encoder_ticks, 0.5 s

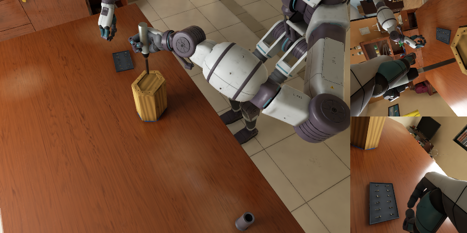R joints 102 71 -83 94 99 -47 -26, 745 -422 106, 0 0 -100, 74 67 0, 0, tips 24 46 133, 27 71 135, 9 54 93. L joints 109 50 -73 115 -111 32 122, 789 18 375, 89 -24 -39, 27 96 3, 0, tips 83 -118 98, 31 -53 99, 8 -45 84. Torso joints 414. Base. Camera 962 710 1008, -26 -49 -83, -89 46 1
3205,2858,1104,3118,3176,1519,1754,0,24,46,133,27,71,135,9,54,93,3284,2613,1214,3357,785,2407,3434,0,83,-118,98,31,-53,99,8,-45,84,414,0,0,2048

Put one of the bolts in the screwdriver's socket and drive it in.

3166,2832,1130,3096,3280,1468,1528,0,24,46,133,27,71,135,9,54,93,3286,2613,1213,3357,790,2410,3433,0,83,-118,98,31,-53,94,7,-49,78,414,0,0,2048
